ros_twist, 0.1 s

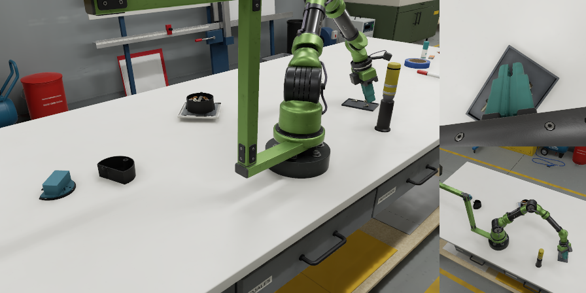R 100 -530 791, -20 -32 -93, -84 54 0, 4. Camera -573 751 1269, 69 -58 -44, -65 -76 -2

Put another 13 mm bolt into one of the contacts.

twist: {linear: {x: 0.075, y: 0.070, z: 0.007}, angular: {x: 0.00, y: 0.00, z: 0.00}}
gripper: {position: 0.000}
